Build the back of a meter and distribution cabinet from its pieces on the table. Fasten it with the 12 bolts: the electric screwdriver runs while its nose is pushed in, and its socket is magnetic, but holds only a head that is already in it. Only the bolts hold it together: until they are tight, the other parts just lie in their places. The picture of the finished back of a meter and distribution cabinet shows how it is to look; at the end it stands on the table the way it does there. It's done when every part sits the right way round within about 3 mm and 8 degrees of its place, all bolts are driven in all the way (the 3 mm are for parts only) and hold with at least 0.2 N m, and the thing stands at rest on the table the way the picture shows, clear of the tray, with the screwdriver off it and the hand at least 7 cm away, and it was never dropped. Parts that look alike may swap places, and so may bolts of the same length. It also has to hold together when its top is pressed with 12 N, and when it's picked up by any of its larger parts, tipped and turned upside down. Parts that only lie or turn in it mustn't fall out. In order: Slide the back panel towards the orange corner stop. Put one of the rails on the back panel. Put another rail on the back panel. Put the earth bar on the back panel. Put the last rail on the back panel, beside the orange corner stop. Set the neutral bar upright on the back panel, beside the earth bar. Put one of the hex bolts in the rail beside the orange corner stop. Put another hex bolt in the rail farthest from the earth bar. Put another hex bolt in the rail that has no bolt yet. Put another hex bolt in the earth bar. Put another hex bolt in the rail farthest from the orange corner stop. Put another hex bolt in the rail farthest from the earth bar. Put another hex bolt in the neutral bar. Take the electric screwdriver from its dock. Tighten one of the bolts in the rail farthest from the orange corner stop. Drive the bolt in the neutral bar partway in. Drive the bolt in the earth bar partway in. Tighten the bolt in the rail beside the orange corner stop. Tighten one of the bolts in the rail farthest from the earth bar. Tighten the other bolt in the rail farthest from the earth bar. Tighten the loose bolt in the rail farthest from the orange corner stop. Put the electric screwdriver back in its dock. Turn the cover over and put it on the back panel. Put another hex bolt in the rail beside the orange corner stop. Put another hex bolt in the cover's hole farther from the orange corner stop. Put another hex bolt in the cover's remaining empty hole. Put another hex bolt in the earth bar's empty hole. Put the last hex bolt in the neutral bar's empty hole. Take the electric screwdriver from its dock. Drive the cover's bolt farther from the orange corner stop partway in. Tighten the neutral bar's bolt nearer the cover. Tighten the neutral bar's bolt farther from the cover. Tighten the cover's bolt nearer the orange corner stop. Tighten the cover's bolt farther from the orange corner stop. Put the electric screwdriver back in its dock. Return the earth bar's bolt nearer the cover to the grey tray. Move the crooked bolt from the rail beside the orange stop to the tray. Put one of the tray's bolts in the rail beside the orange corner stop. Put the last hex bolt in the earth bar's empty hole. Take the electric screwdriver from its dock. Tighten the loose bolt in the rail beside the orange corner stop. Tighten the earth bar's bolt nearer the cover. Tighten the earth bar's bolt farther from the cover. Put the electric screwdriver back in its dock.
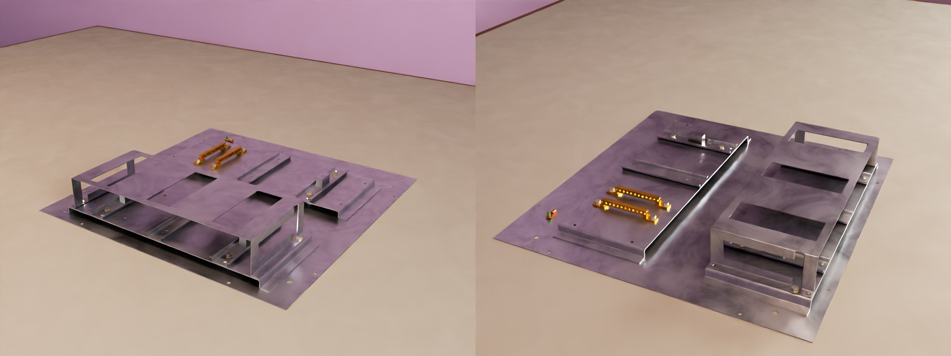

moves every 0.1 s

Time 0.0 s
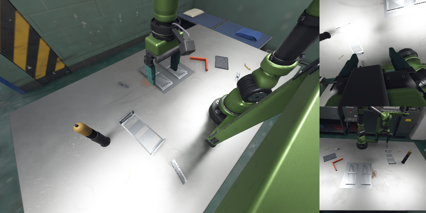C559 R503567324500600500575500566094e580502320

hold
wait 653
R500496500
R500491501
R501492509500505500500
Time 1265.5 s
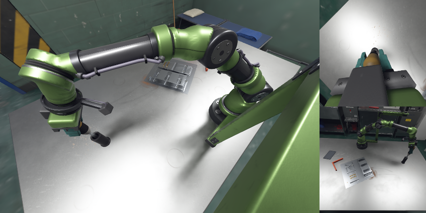C559 R431581281461592491476500597038e528533309

R505464512500495500500
R511473525500491501500
R518484538500487500500
R522493545500484500500
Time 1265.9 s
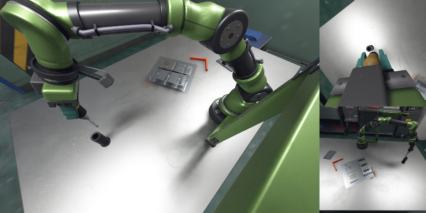C559 R436570292462591486464500593038e533526316

R523496547500483500500
R524498547500484499500
R524499547500484499500e518490532
R523501547500483500500
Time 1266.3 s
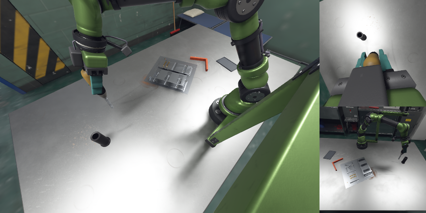C559 R446569313467591476441500581038e543518331

R522503547500483500500
R522505547500483499500
R521506547500483499500
R521508548500483500500
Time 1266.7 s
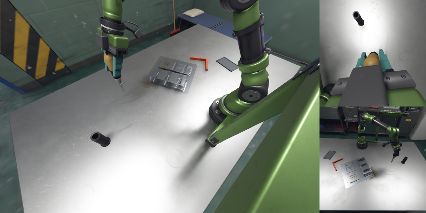C559 R456571334475591469422500563038e548518343

R522509549501483500500
R523511549501483500500
R523512548500483500500
R523514548500483500500
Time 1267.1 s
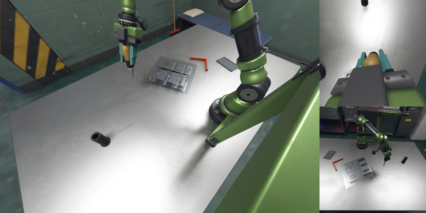C559 R466576355483591463409500541038e550522354

R523516548501483500500
R523517547501484500500
R521518545500484500500
R518520538500486500500
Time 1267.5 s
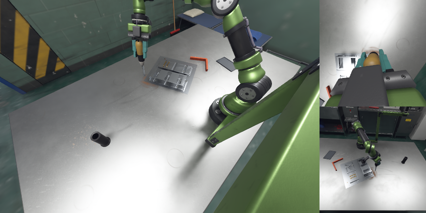C559 R476583376493592461401499517038e549529364

R515523528500490500500
R510522516500494500500
R506517505
R503510500501499500500
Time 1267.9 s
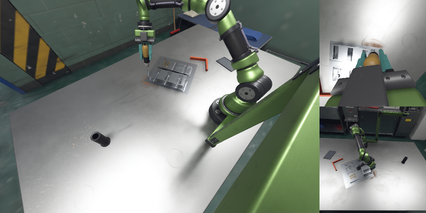C559 R481593384497591460400500507038e550534369

hold
hold
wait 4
R500500500
hold
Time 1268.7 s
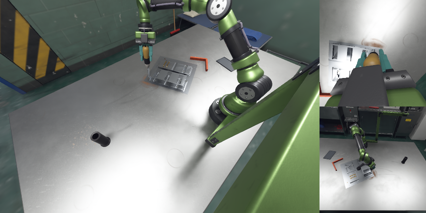C559 R481594384497592460400499506038e550533368

hold
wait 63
R501500500499502500500
R502501500499505499500
R502502499499505499500
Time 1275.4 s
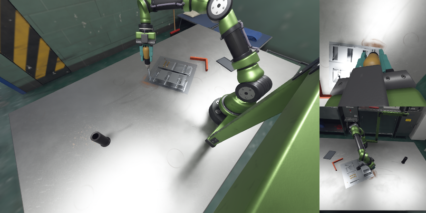C559 R481595384496591460400500510038e551533369

R502504500500504499500
R501503500
R501501500500501500500
hold
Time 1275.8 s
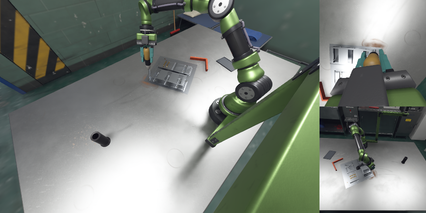C559 R482596384495591460401501513038e552532369

R500499500
hold
hold
hold
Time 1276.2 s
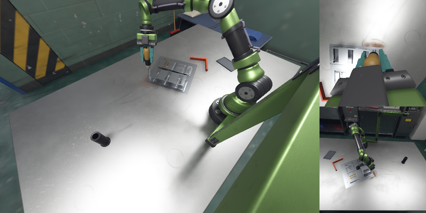C559 R482596384495591460401501514038e552532369

hold
hold
hold
hold
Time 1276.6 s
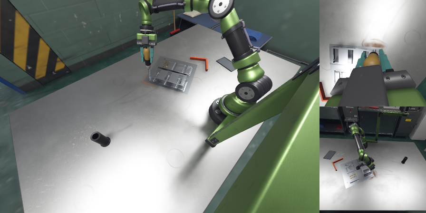C559 R482596383495591460401501513038e552532369

R500500500
hold
R500501501
hold
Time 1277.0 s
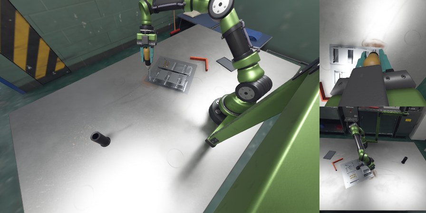C559 R482596384495591459401501514038e551533369

R501501500
hold
hold
R501502501
hold
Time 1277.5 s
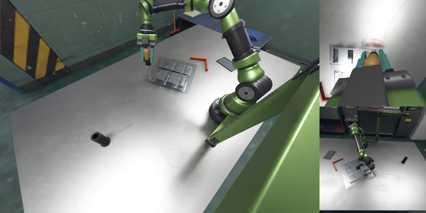C559 R482596384495591459401500513038e552532369

hold
hold
hold
hold
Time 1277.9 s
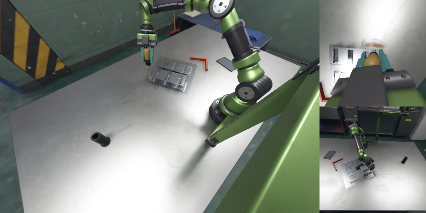C559 R482596384495591459401500513038e552532369

hold
hold
hold
R501501500
R501499500
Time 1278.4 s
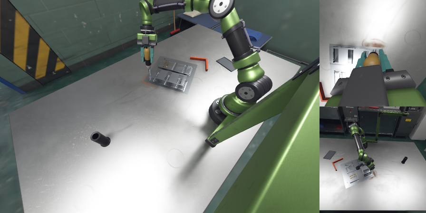C559 R482596384495591459401500513038e552532369

R500497499
R499493499
R498491500
R498490501
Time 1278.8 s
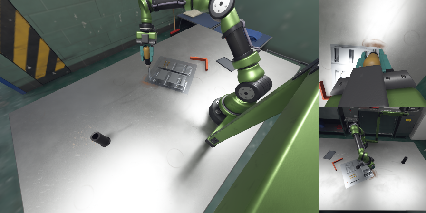C559 R482594384495591460401501513038e552532368

R498491500
hold
hold
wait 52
R500500501
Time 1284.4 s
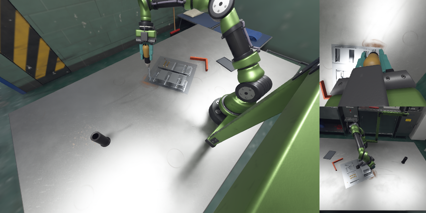C559 R481592383495591460401501513038e551532368

R501503501500502500500
R501506501500503500500
R501506500
R501505500500501500500
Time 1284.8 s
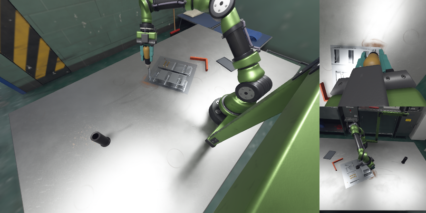C559 R482594384494591460401501516038e552532369

hold
hold
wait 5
R500500500
hold
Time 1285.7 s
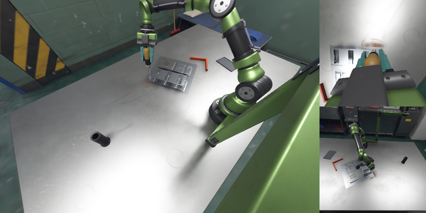C559 R482595384494591460401501517038e552532369

R500501499
hold
R501500500
R501500501
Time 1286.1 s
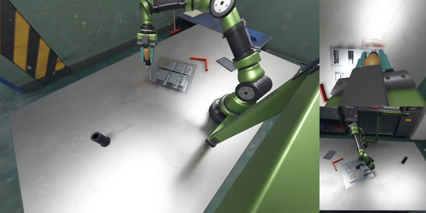C559 R482596384494591460401501517038e552532369

hold
R500500501
hold
hold
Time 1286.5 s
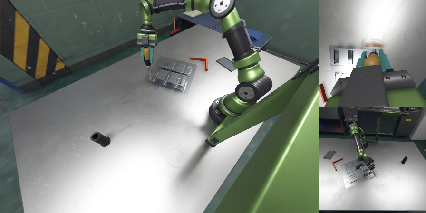C559 R482596384494591460401501517038e552532369

hold
hold
hold
hold
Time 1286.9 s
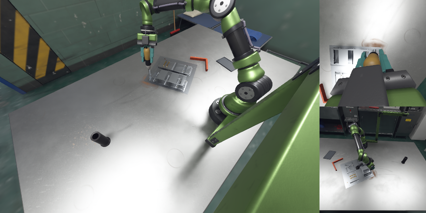C559 R482596384494591460401501517038e552532369

hold
hold
hold
hold
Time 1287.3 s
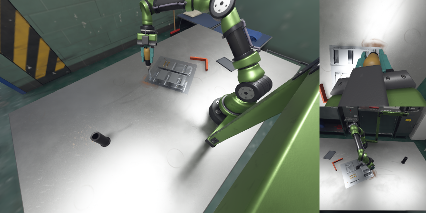C559 R482596384494591460401501517038e552532369

hold
R500500500
R500501500
R500503500
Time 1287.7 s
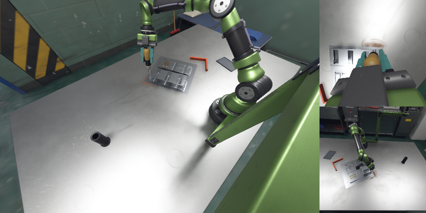C559 R482597384494591460401501517038e552532369

R500504500
R500505500
hold
R500504500
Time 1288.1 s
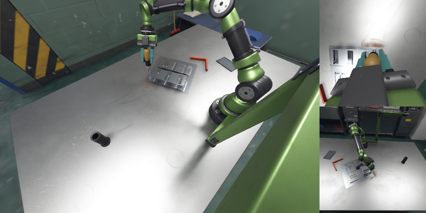C559 R482597384494591460401501517038e552532369

hold
hold
hold
R501504500
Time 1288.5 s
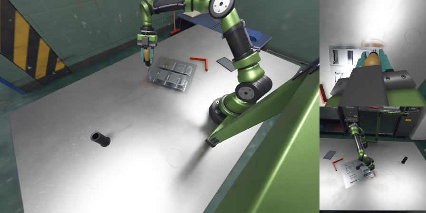C559 R482597384494591460401501517038e552532369

hold
hold
hold
hold
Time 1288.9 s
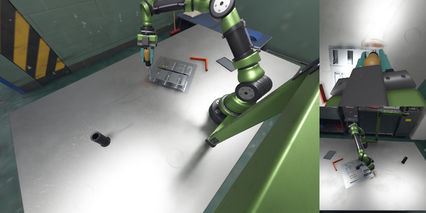C559 R482597384494591460401501517038e552532369

hold
hold
hold
hold
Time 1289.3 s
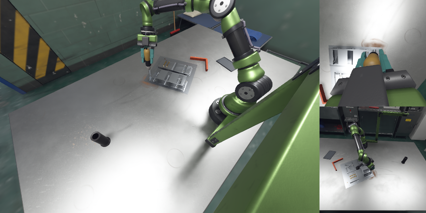C559 R482597384494591460401501517038e552532369

hold
hold
R500501500
R500500501
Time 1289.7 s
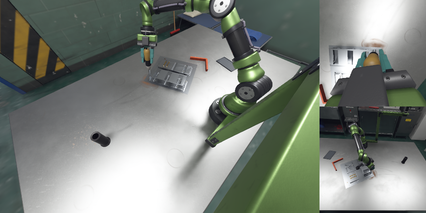C559 R482597384494591460401501517038e552532369

R500499501
R500498501
hold
R500497501
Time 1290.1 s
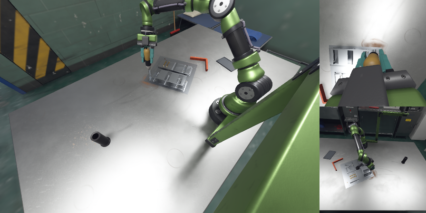C559 R482597384494591459401501517038e552532369

hold
R500496501
R501496500
R501497500
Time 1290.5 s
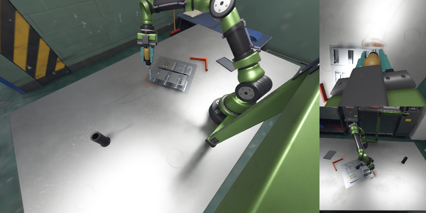C559 R482596384494591460401501517038e552532369

R500496500
R499495500
R499492500
R499491500
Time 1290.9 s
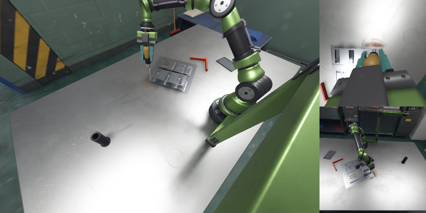C559 R482593384494591460401501517038e552532368

R499493500
R499495500
hold
hold
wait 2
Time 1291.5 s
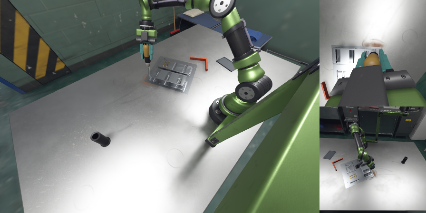C559 R482592384494591460401501517038e552532368

hold
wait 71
R502497503501500500500
R505493506502500500500
R511487513504500500500
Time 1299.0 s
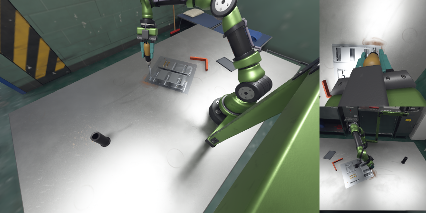C559 R483590386494592462401500517038e553531368

R516481521506500499500
R523480529506500498500
R528484536505500499500
R530495538502501501500
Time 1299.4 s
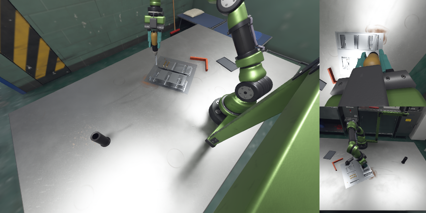C559 R494583400495595470401500517038e557528368

R529508537497501502500
R525517532494500501500
R521521526493500501500
R514519517495500501500
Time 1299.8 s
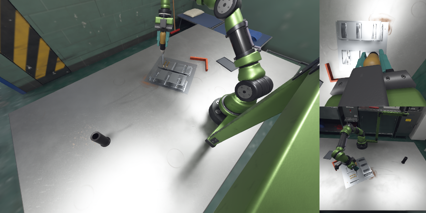C559 R503589412493592463402499518038e561535377

R506514508498500501500
R501507503
hold
R500500500
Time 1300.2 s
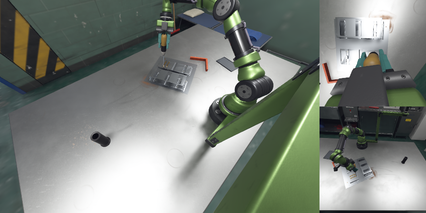C559 R505594414492592461402499518038e561537379

hold
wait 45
R500499500499503500500
R500499500499506500500
R500499501500512500500
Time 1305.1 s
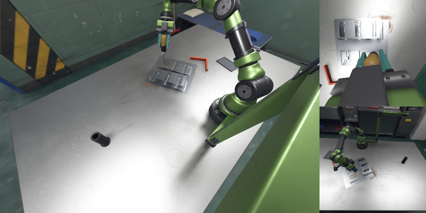C559 R505594414490591461402499522037e562537379

R499498501501519500500
R498498502500525500500
R498498503500529500500
R498498503500530500500
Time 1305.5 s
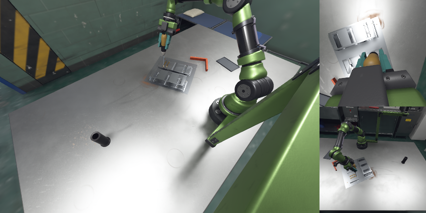C559 R504594415477591467417499555038e568530376

R498497503500530500500
R498498503500530500500
R499499504500530500500
R499499504500530500500
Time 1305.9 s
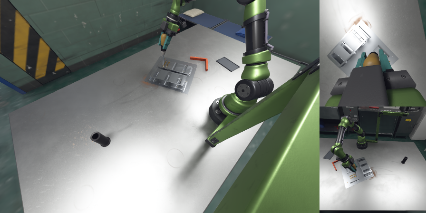C559 R503593416464591481450498587038e572522369

R499498504500530500500
R499498503500529500500
R500499503500529500500
R500500503500530500500
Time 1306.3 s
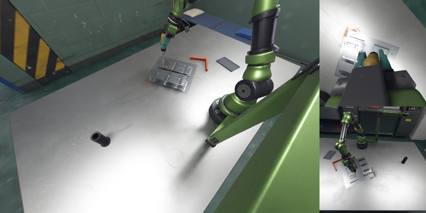C559 R503593418459591499494498600038e573516361

R500500504500530500500
R500500503499530500500
R501501503499530500500
R501500503500527500500
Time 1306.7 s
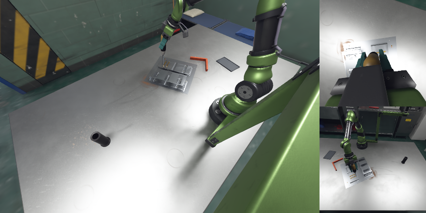C559 R503594420463591517539499592038e570512354

R501500503500524500500
R501500502500518500500
R500500502500511500500
R500500501500506500500
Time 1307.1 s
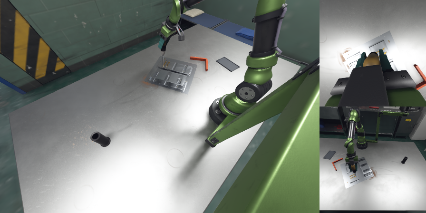C559 R503594421469591527563499578037e566511350

hold
hold
hold
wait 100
R501499499
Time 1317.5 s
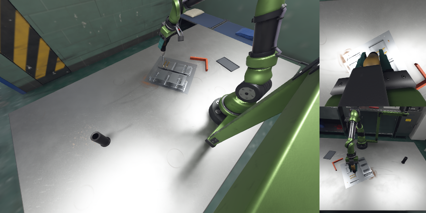C559 R503594421470591527564498577037e566511350

R502498497502500501500
R504498493505499502500
R506498487510499505500
R509499482514498507500
